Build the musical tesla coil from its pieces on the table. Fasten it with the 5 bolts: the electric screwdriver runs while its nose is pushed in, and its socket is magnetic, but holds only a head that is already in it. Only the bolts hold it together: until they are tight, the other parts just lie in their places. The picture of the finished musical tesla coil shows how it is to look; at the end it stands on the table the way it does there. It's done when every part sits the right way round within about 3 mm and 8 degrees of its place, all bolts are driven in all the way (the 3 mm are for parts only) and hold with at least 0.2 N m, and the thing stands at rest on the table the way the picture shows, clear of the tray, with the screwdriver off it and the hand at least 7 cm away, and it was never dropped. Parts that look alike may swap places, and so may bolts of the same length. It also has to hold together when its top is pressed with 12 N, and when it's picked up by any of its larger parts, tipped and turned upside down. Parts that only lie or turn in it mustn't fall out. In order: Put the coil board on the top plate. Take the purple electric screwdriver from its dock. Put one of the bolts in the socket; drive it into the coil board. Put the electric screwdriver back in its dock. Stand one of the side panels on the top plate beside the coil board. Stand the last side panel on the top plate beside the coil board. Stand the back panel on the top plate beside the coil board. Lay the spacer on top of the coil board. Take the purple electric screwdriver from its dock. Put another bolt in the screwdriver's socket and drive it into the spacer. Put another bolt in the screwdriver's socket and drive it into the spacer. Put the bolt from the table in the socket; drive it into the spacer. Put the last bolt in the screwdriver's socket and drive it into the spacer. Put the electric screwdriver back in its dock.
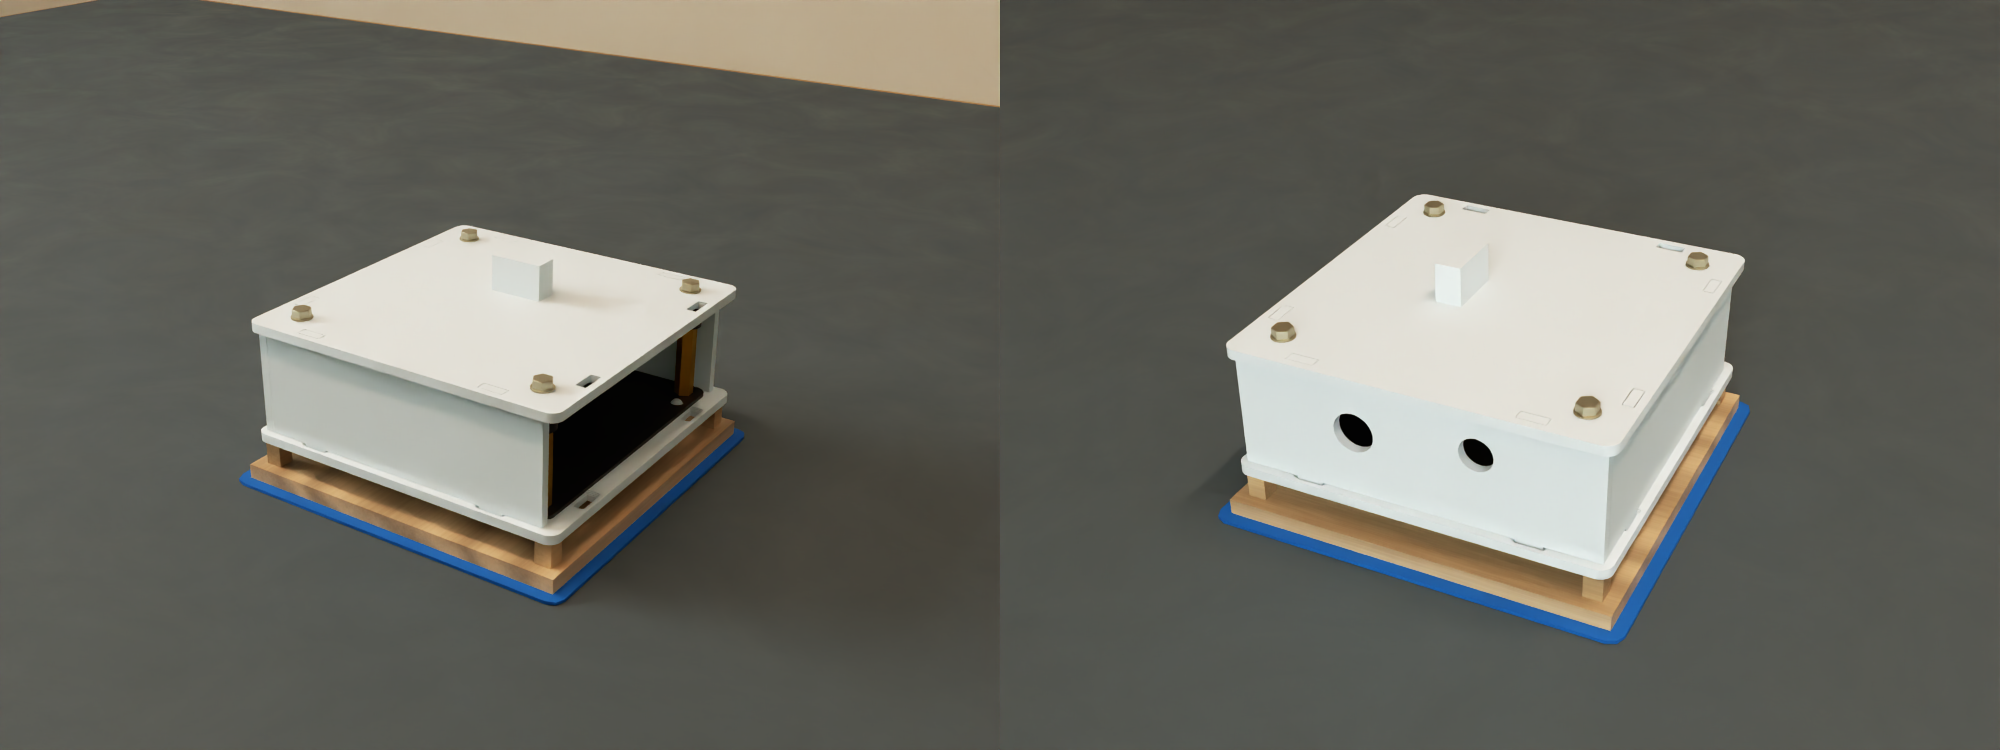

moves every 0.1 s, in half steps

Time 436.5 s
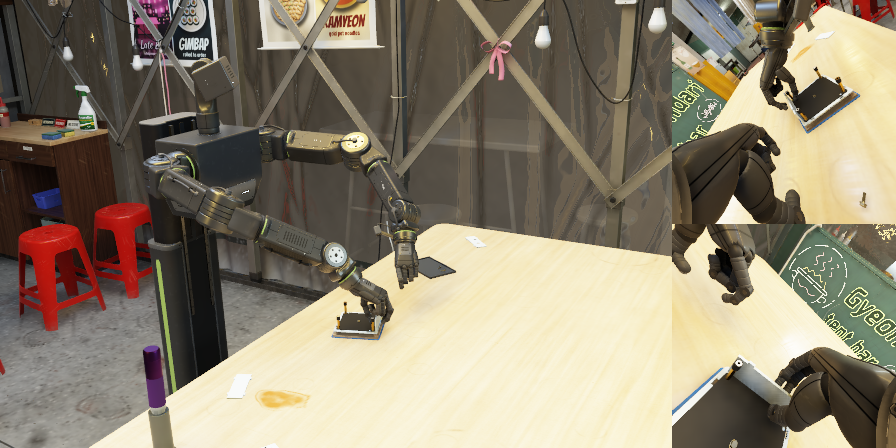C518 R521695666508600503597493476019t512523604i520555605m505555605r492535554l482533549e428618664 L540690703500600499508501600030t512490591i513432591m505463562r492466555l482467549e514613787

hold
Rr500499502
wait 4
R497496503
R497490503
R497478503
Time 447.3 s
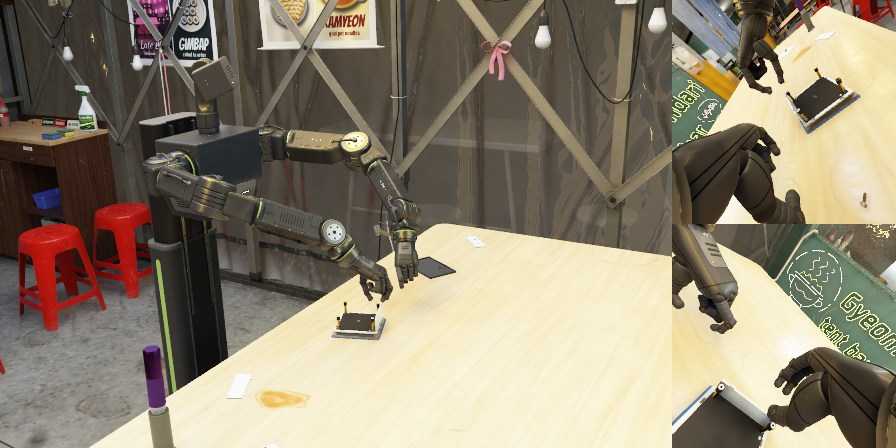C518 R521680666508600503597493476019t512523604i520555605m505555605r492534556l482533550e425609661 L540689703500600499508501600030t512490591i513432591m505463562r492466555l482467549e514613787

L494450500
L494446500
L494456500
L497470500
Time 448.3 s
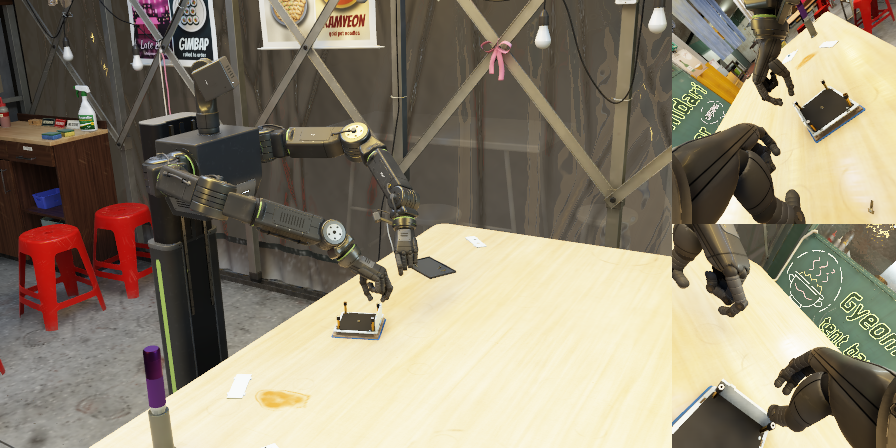C518 R521680666508600503597493476019t512523604i520555605m505555605r492534556l482533550e425609661 L539680703500600499508501600030t512490591i513432591m505463562r492466555l482467549e515606788

B500497500
B499490500
B498480500
B497470500
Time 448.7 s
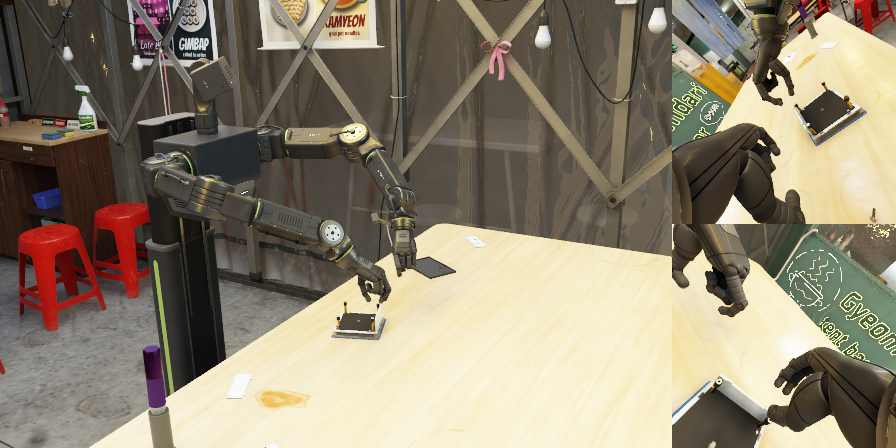C518 R519680664508600503597493476019t512523604i520555605m505555605r492534556l482533550e423609658 L537680700500600499508501600030t512490591i513432591m505463562r492466555l482467549e512606785

B497462500
B496454500
B495447500
B495441501
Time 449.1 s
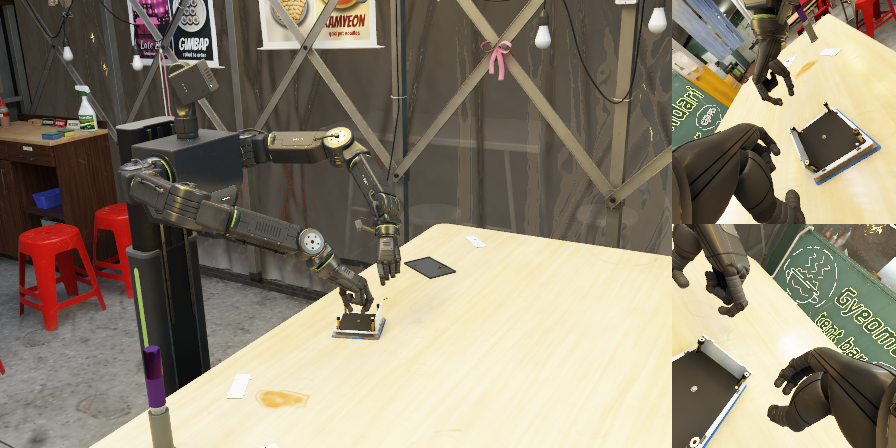C518 R506680648508600503597493476019t512523604i520555605m505555605r492534556l482533550e410609643 L525680685500600499508501600030t512490591i513432591m505463562r492466555l482467549e500606770

B495437500
B494434500
R497498500 B494432500
B494431500
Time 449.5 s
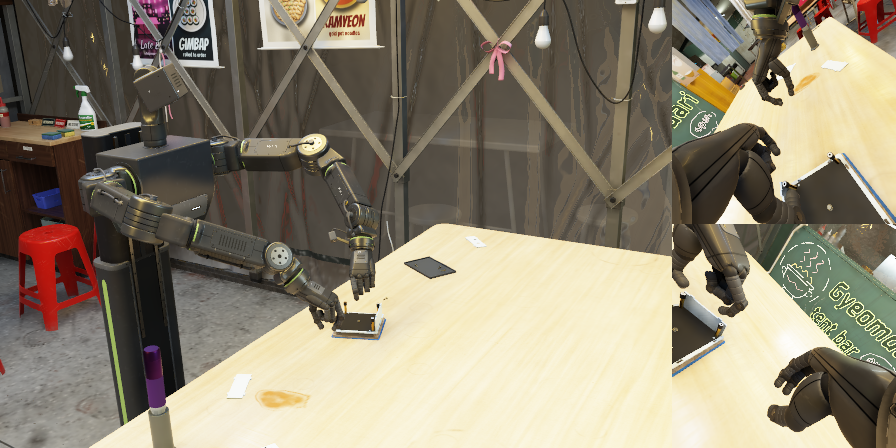C518 R488680627508600503597493476019t512523604i520555605m505555605r492534556l482533550e392609622 L506680663500600499508501600030t512490591i513432591m505463562r492466555l482467549e482606749

B494432500
B494434500
B495437501
B495442501
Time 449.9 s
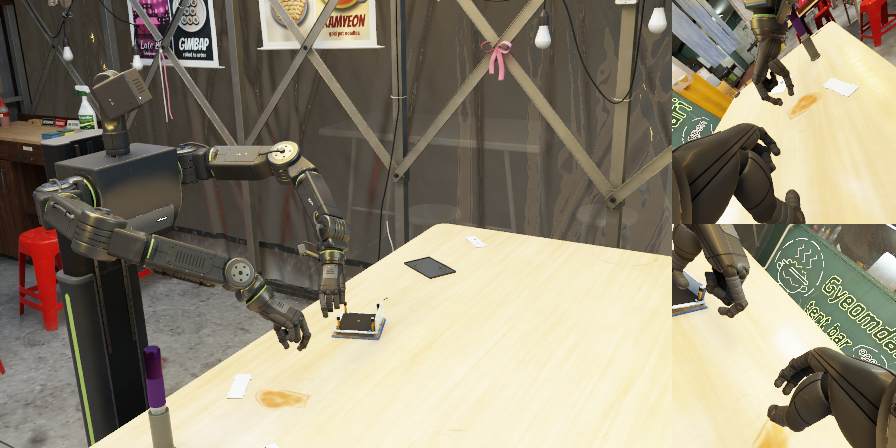C518 R470680605508600504597493476019t512523604i520555605m505555605r492534556l482533550e374609600 L488680641500600500508500600030t512490591i513432591m505463562r492466555l482467549e463606727

B496449500
B496457500
B497464500
B498473500
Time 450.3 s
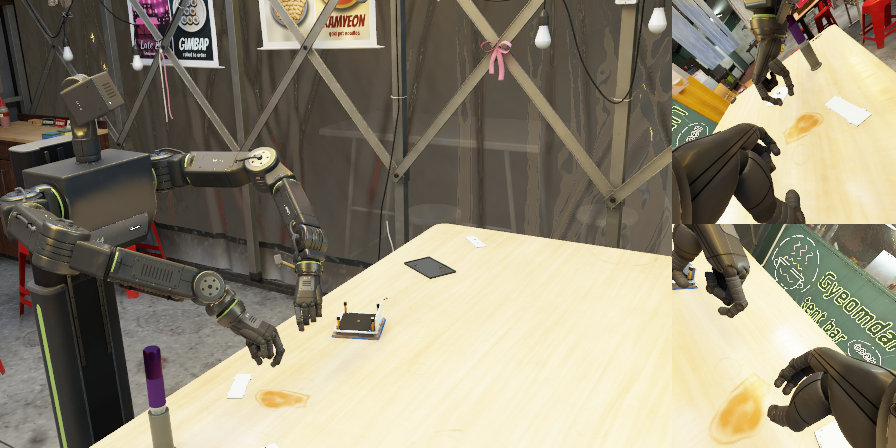C518 R457680590508600504597493476019t512523604i520555605m505555605r492534556l482533550e362609585 L476680626500600500508500600030t512490591i513432591m505463562r492466555l482467549e451606712

B499482500
B499492500
hold
hold
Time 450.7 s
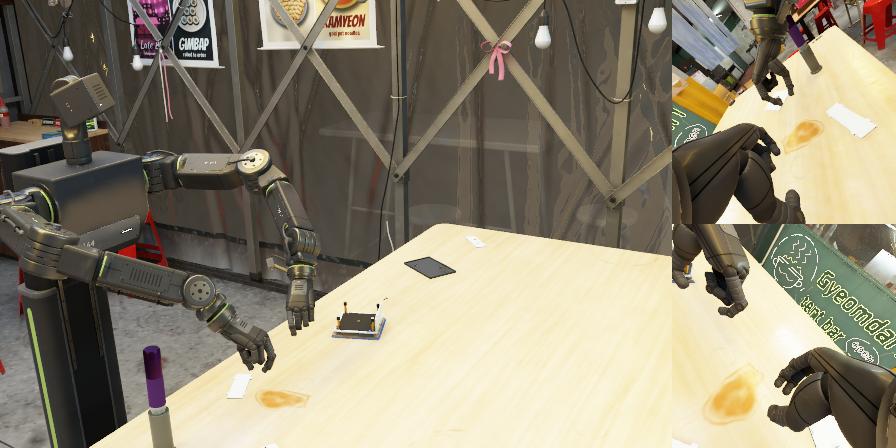C518 R454680586508600504597493476019t512523604i520555605m505555605r492534556l482533550e359609581 L473680623500600500508500600030t512490591i513432591m505463562r492466555l482467549e448606708

L498498504
hold
hold
hold
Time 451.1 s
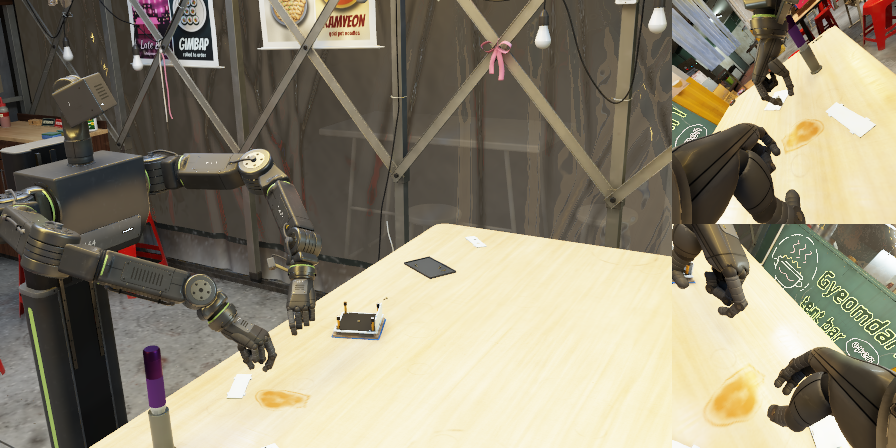C518 R454680586508600503597493476019t512523604i520555605m505555605r492534556l482533550e359609581 L473680623500600499508501600030t512490591i513432591m505463562r492466555l482467549e448606708

hold
hold
hold
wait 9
R497498500
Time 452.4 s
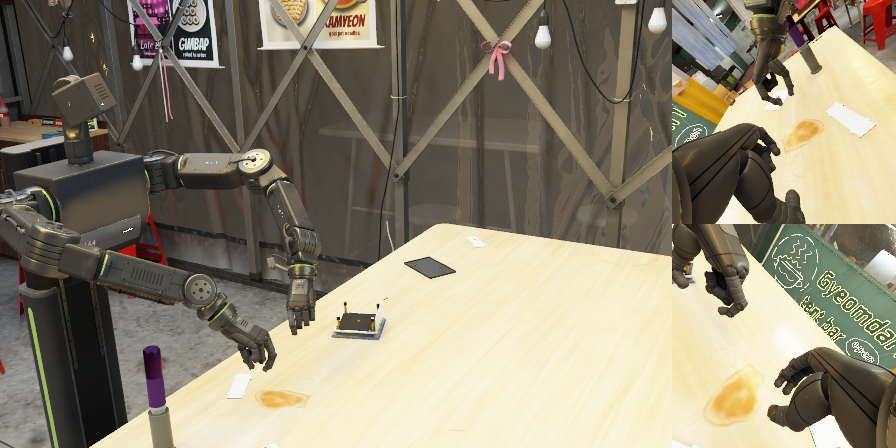C518 R454680586508600503597493476019t512523604i520555605m505555605r492534556l482533550e359609581 L473680623500600499508501600030t512490591i513432591m505463562r492466555l482467549e448606708

R492490494
R486480485
R474462469
R462448453
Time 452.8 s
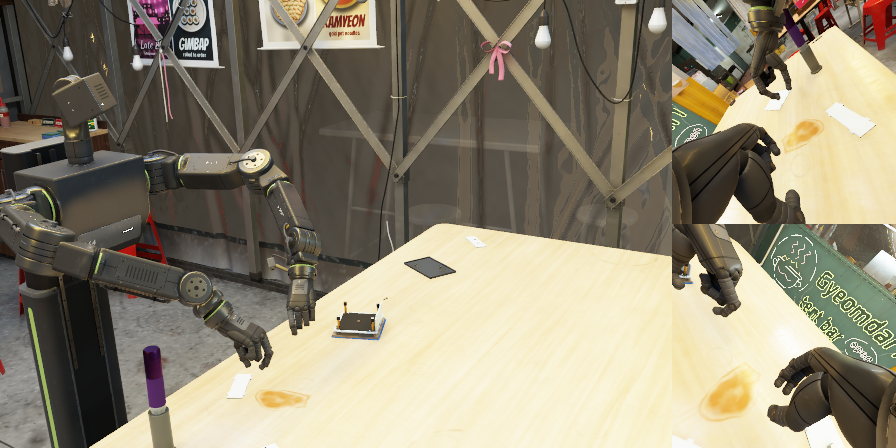C518 R452677583508600503597493476019t512523604i520555605m505555605r492534556l482533550e357608580 L473680623500600499508501600030t512490591i513432591m505463562r492466555l482467549e448606708

R454436442
R454432436
R462442448
R471458464
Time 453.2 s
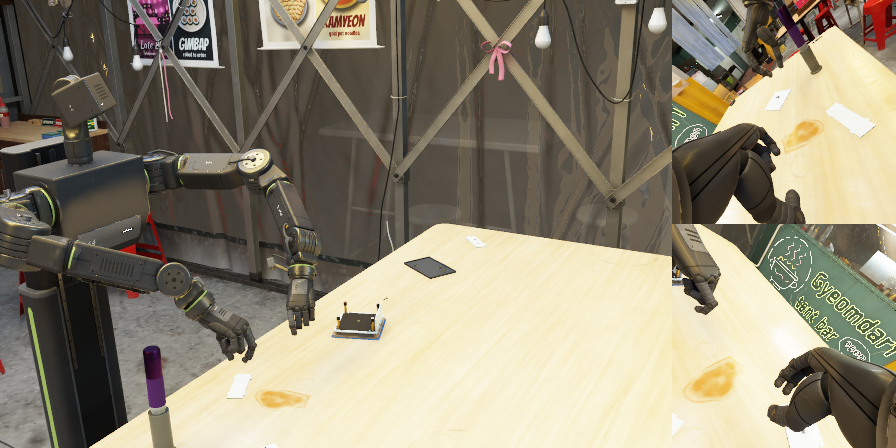C518 R446667574508600503597493476019t512523604i520555605m505555605r492534556l482533550e348603575 L473680623500600499508501600030t512490591i513432591m505463562r492466555l482467549e448606708

R482476481
R490488493
hold
hold
hold
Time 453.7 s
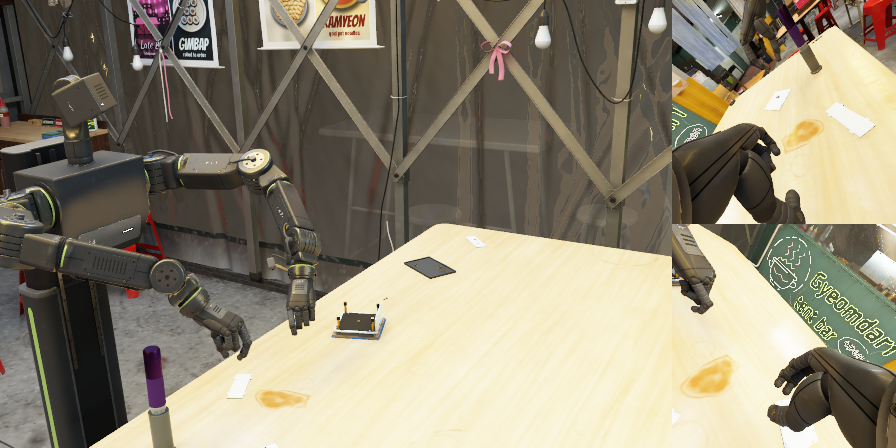C518 R444665572508600504597493476019t512523604i520555605m505555605r492534556l482533550e346602574 L473680623500600499508501600030t512490591i513432591m505463562r492466555l482467549e448606708

R499498501
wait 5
L495496494496498501500
L491494484491496503500
L480490467483492505500
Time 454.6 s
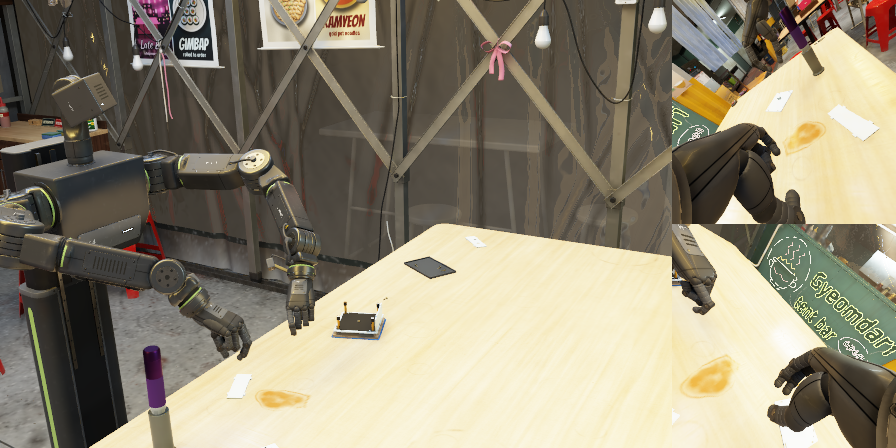C518 R444665572508600503597493476019t512523604i520555605m505555605r492534556l482533550e346602574 L472679621499600497507503600030t512490591i513432591m505463562r492466555l482467549e448607708

L469486447474488508500
L463480431466484510500
L460476425461482511500
L462472424460478513500
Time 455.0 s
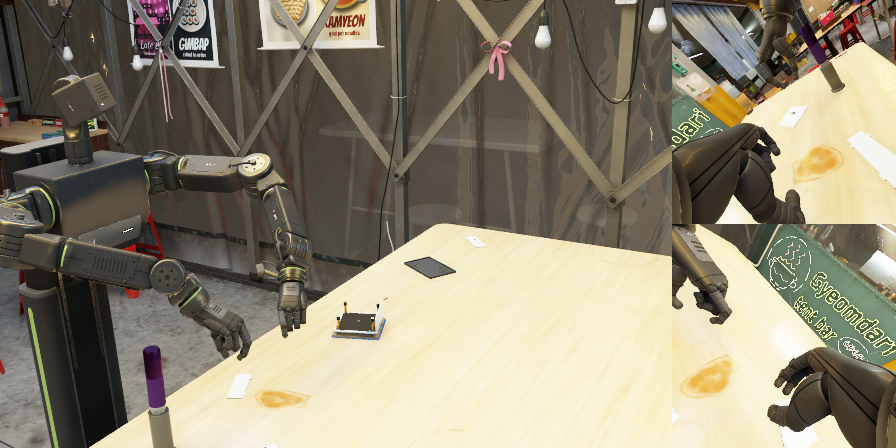C518 R444665572508600504597493476019t512523604i520555605m505555605r492534556l482533550e346602574 L467676610495598480498520598030t512490591i513432591m505463562r492466555l482467549e448609707

L463472425460474516500
L467472430461470517500
L472474435464466517500
L476474443466464516500
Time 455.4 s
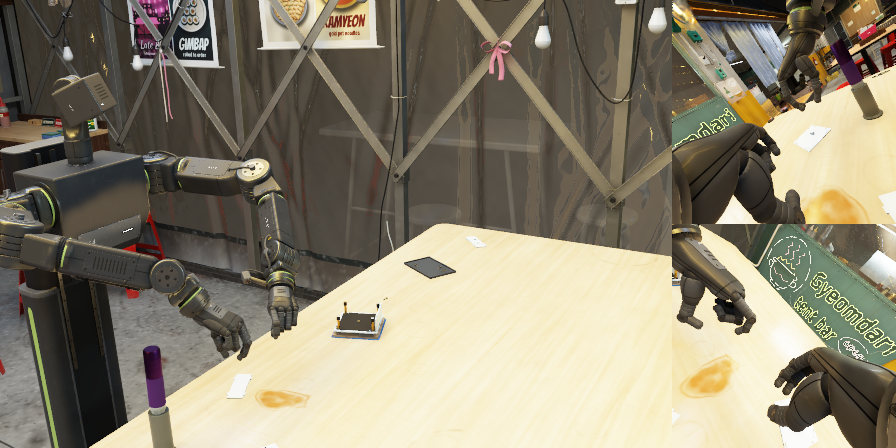C518 R444665572508600503597493476019t512523604i520555605m505555605r492534556l482533550e346602574 L462672598491591459480538590030t512490591i513432591m505463562r492466555l482467549e447612704

L479478448468464516500
L484482457473462517500
L487488463477462519500e487502468
Re504500502 L491492470481458518500e487504468
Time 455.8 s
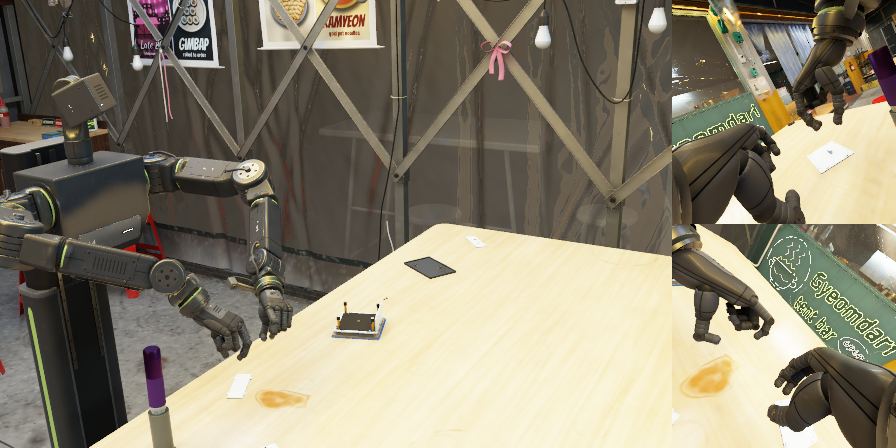C518 R444665572508600503597493476019t512523604i520555605m505555605r492534556l482533550e346602574 L459669590492583445458548577030t512490591i513432591m505463562r492466555l482467549e445611700

L492498477485456519500
L492504486489454521500e489516477
L490512493494454520500e491526481
L490518498498456521500e492532486
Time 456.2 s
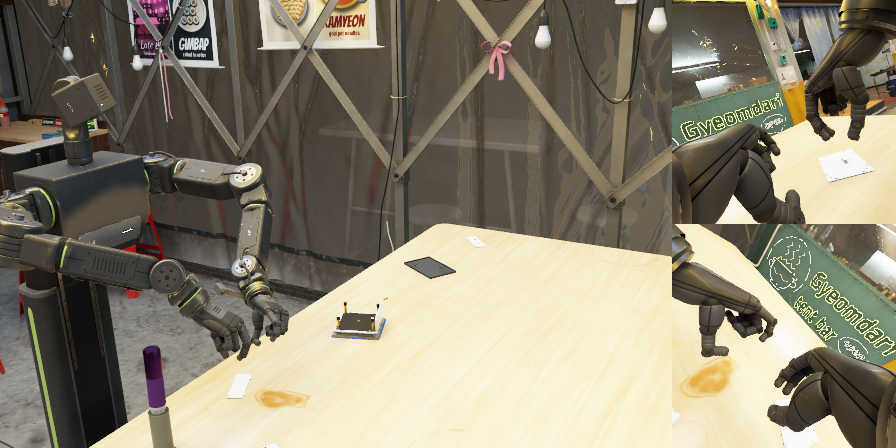C518 R444665572508600504597493476019t512523604i520555605m505555605r492534556l482533550e346602574 L458670587498579438435546561030t512490591i513432591m505463562r492466555l482467549e443613696

L487522504501456521500
L484528512506458521500e489524483
L480534516509458522500
L477538525515458522500e489522483
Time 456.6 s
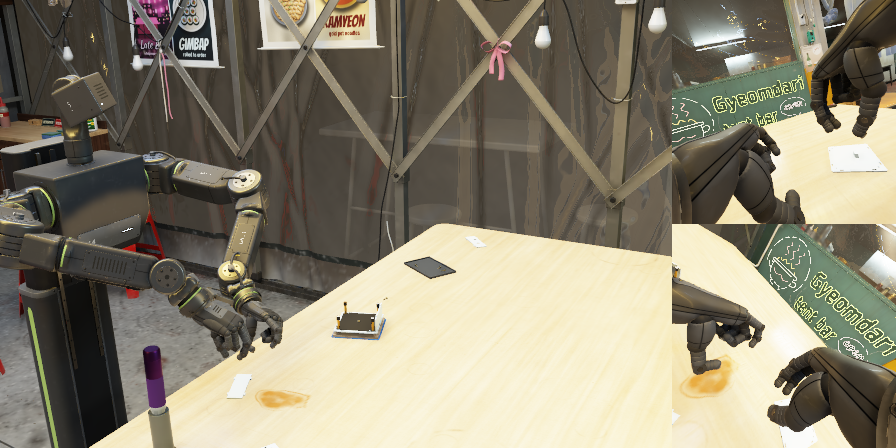C518 R444665572508600504597493476019t512523604i520555605m505555605r492534556l482533550e346602574 L456675589502581441418535545030t512490591i513432591m505463562r492466555l482467549e442616694

L472542529518460522500
L465546536522460523500
L460546540525462523500
L456544544528464524500
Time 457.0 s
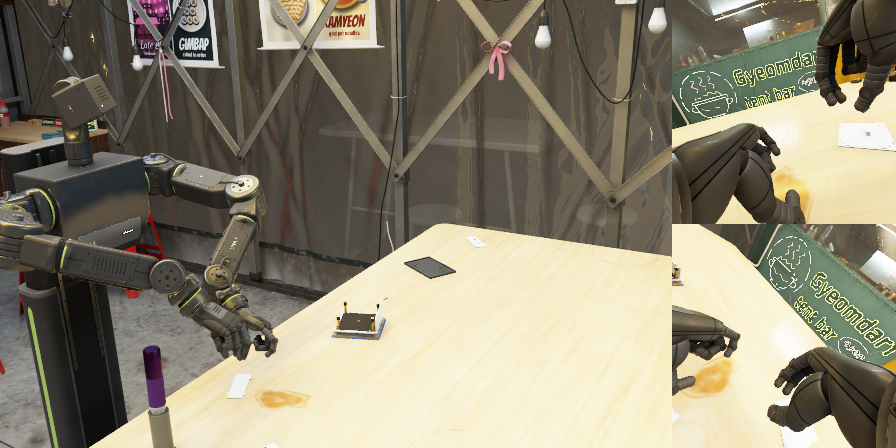C518 R444665572508600504597493476019t512523604i520555605m505555605r492534556l482533550e346603574 L451682594503587451406520529030t512490591i513432591m505463562r492466555l482467549e440619692

L453542547530468524500e484502477
L450540549532472522500
L447538552533476521500
L450534546529480517500e488500481
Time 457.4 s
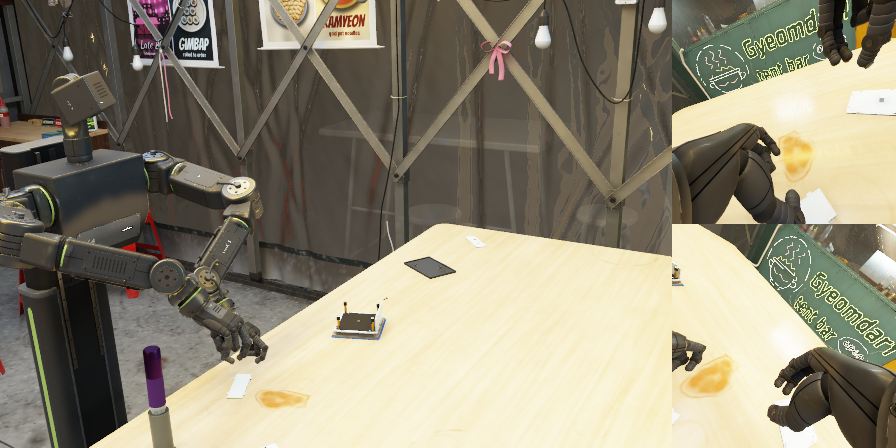C518 R444665572508600504597493476019t512523604i520555605m505555605r492534556l482533550e346601574 L444689603499594467401504516030t512490591i513432591m505463562r492466555l482467549e438620689

L462524536522484512500
L475512523515490508500e492492486
L488504514
hold
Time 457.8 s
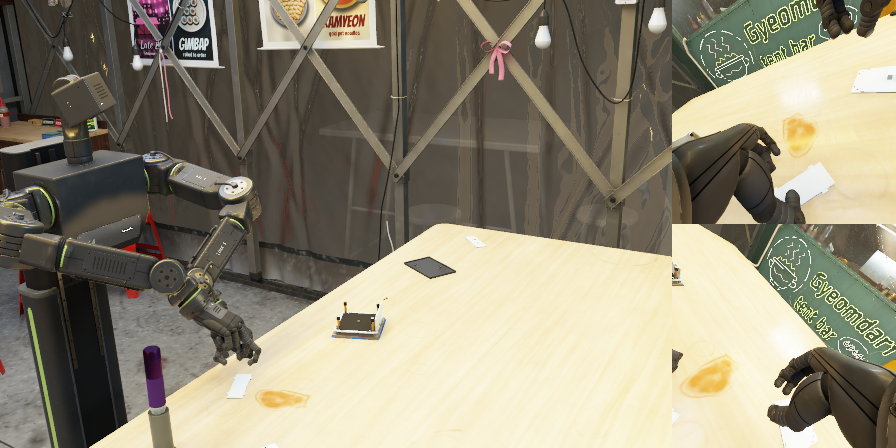C518 R444665572508600504597493476019t512523604i520555605m505555605r492534556l482533550e346602574 L440692606497597474401499510030t512490591i513432591m505463562r492466555l482467549e437619687

hold
hold
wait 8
L499502501
L500508503
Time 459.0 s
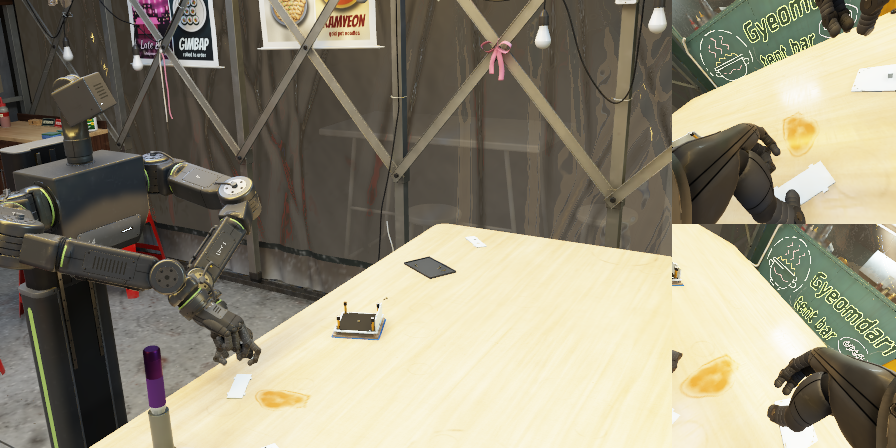C518 R444665572508600504597493476019t512523604i520555605m505555605r492534556l482533550e346602574 L440692606496597475401499510030t512490591i513432591m505463562r492466555l482467549e437619687

L500518503
L498532504
L498544504499500501500
L498552504e489532491
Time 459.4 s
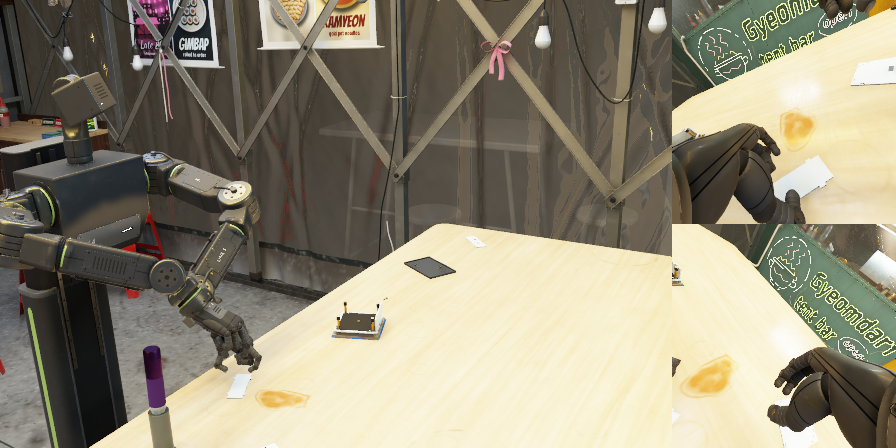C518 R444665572508600504597493476019t512523604i520555605m505555605r492534556l482533550e346602574 L440696606496597475401499510030t512490591i513432591m505463562r492466555l482467549e436622686

L497552503
L497542503
L497528503
L497516503
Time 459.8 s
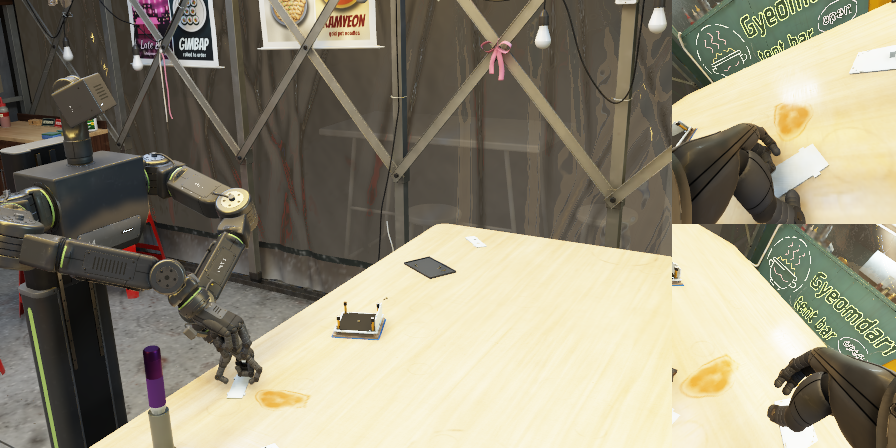C518 R444665572508600504597493476019t512523604i520555605m505555605r492534556l482533550e346602574 L439704607496597474401498510030t512490591i513432591m505463562r492466555l482467549e435626685

hold
hold
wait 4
L500502503
L500504503
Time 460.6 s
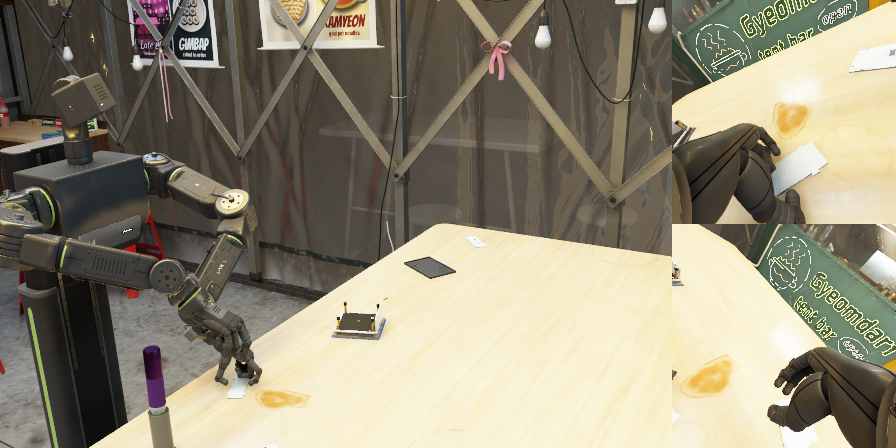C518 R444665572508600504597493476019t512523604i520555605m505555605r492534556l482533550e346602574 L439705606496597474401498510030t512490591i513432591m505463562r492466555l482467549e434627685

L500506503
L500506503
L500508503
L500508503
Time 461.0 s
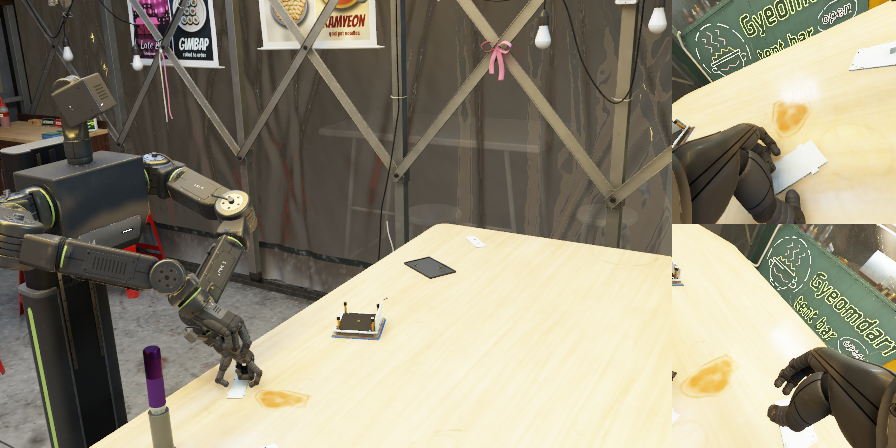C518 R444665572508600504597493476019t512523604i520555605m505555605r492534556l482533550e346602574 L439706606496597474401498510030t512490591i513432591m505463562r492466555l482467549e434627685

L500498503t501500500
hold
hold
hold
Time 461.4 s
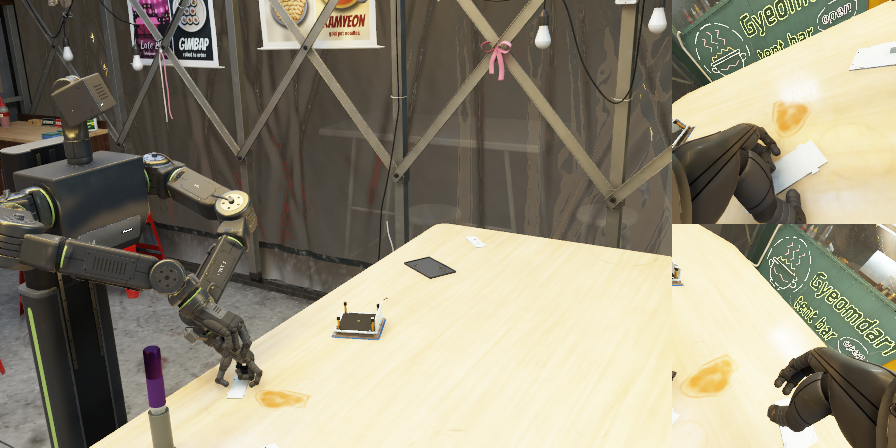C518 R444665572508600504597493476019t512523604i520555605m505555605r492534556l482533550e346602574 L439706607496597474401498510030t513490591i513432591m505463562r492466555l482467549e434627685

Lt500499500i500500501
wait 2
L500500503
Lt500501500
L500502503
Lt500497500i500503500
Lt500498500i500502500
Lt500497500i500503500m500500498r500500498l501500499
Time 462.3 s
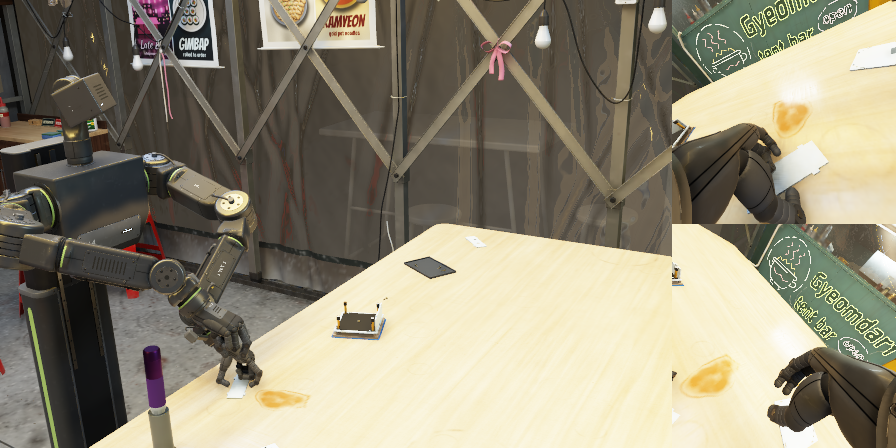C518 R444665572508600504597493476019t512523604i520555605m505555605r492534556l482533550e346602574 L440706607496597474401499510027t513488591i513433591m505463562r492466555l482467549e434627685

Lt500498500m500500497l501500498
Li500502500r500500497
Lt500498500i500502500m500500497
Ll500499499
Lr499499499
Lt500499500i500502500
hold
Lt500499500
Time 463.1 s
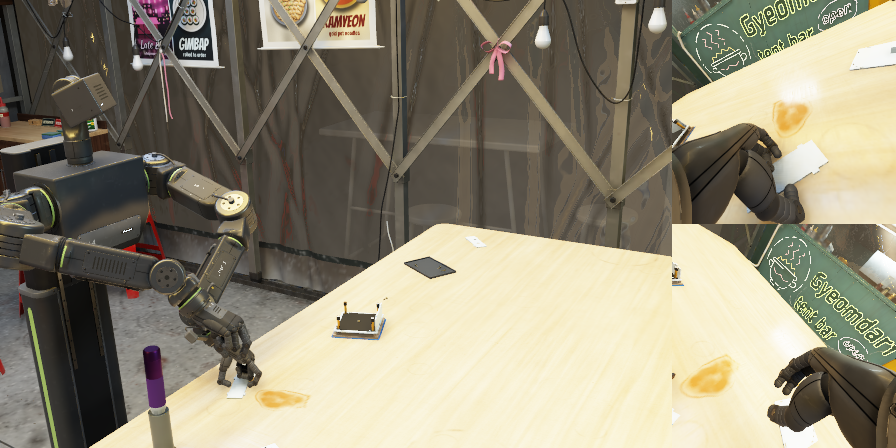C518 R444665572508600504597493476019t512523604i520555605m505555605r492534556l482533550e346602574 L439706607496597474401498510021t513484590i514437591m505463558r491465552l482466547e434627685

Lt500498500
Li500501500
Li500502500
Lt500498500
Li500502500
hold
Li500502500
L500500503499502499500t501498500
L503500506499508499500
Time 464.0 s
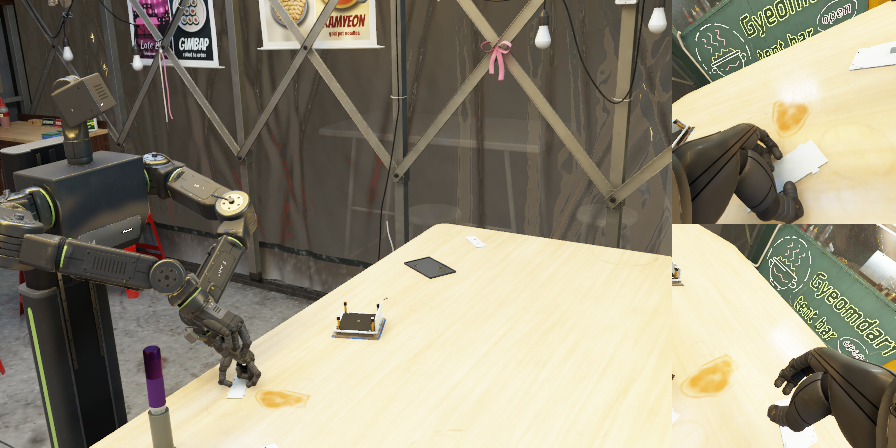C518 R444665572508600504597493476019t512523604i520555605m505555605r492534556l482533550e346602574 L439706607496596474401499511018t513482590i514439591m505463558r491465552l482466547e434628685

L505500511500518500500
L511500517500528500500
L513500523500538500500t499498499
L517498527500544500500
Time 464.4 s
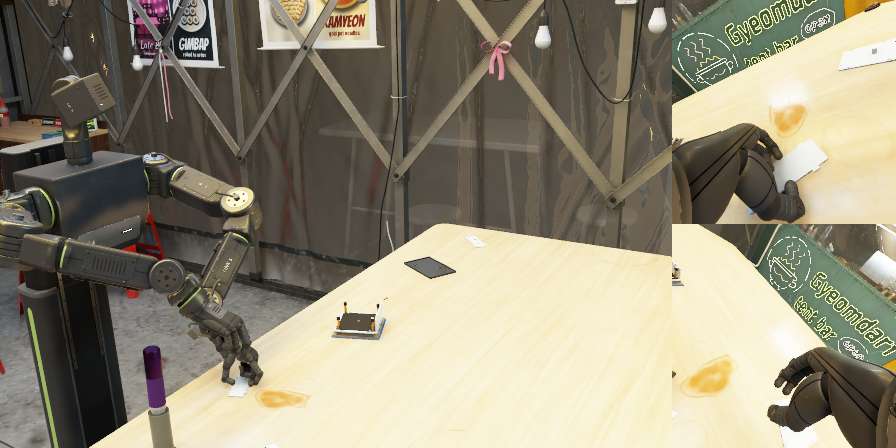C518 R444665572508600504597493476019t512523604i520555605m505555605r492534556l482533550e346602574 L441706609492597475403499526018t515482590i514439591m505463558r491465552l482466547e437626689

L517498530500548500500
L517498530499550501500
L517500530499552501500
L517500530499552501500
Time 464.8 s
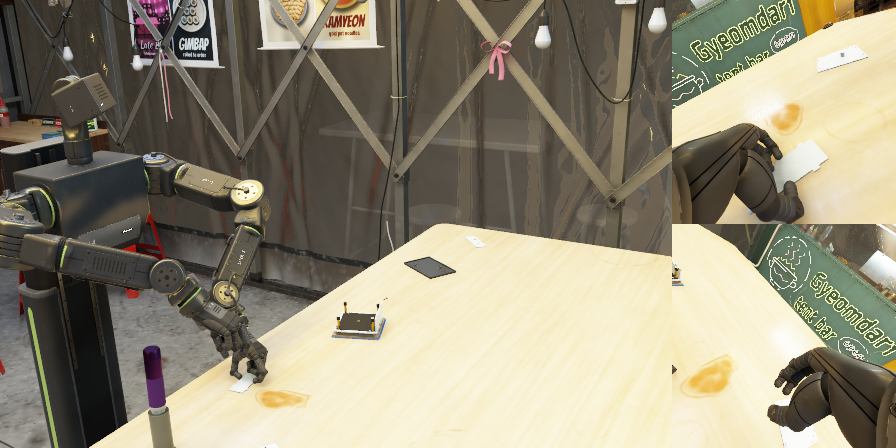C518 R444665572508600504597493476019t512523604i520555605m505555605r492534556l482533550e346602574 L444706613486597478414499551018t514482590i514439591m505463558r491465552l482466547e442624697

L519500529500552500500
L517498530500552500500
L517498530500552500500
L520500530500552500500
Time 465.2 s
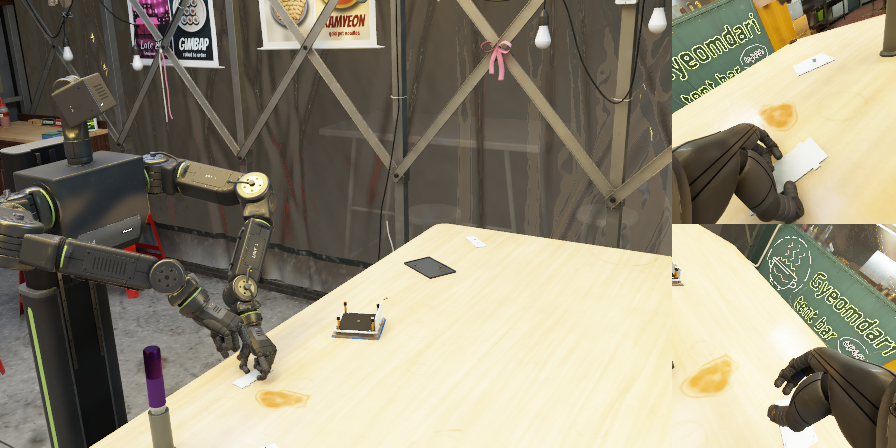C518 R444665572508600504597493476019t512523604i520555605m505555605r492534556l482533550e346602574 L446706618481597483432499573018t514482590i514439591m505463558r491465552l482466547e446621703

L519500529499552501500
L519498529499550501500i500502500
L519498529500550500500
L519498529500550500500
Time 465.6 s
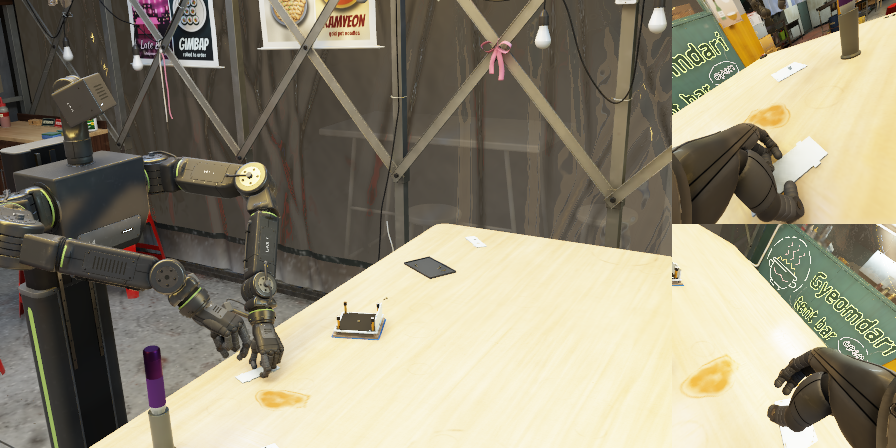C518 R444665572508600503597493476019t512523604i520555605m505555605r492534556l482533550e346602574 L449706622476597489455499589018t514482590i514439591m505463558r491465552l482466547e446614703

L520498530500550500500
L520498530501550501500t499498500
L517500533504552502500
L517502536506552500500
